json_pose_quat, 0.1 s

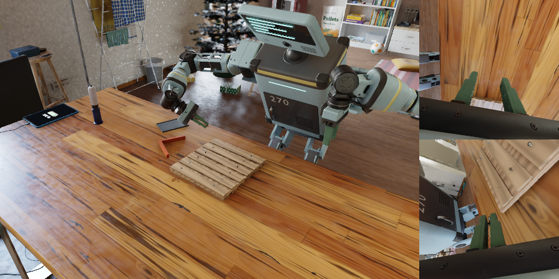R 351 -305 85, -28 83 -49, 67 -20 -72, 6. L 432 279 268, 0 0 -100, 100 -4 0, 41. Base. Camera 1392 498 818, -68 -51 -53, -60 80 1
{"right": {"position": [0.351, -0.305, 0.085], "rotation": [0.500, -0.771, -0.389, -0.071], "gripper": 0.006}, "left": {"position": [0.432, 0.279, 0.268], "rotation": [0.000, -0.721, -0.693, 0.003], "gripper": 0.041}, "base": [0.000, 0.000, 0.000]}

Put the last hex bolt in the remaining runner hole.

{"right": {"position": [0.354, -0.276, 0.085], "rotation": [0.497, -0.789, -0.362, 0.001], "gripper": 0.000}, "left": {"position": [0.432, 0.279, 0.267]}}
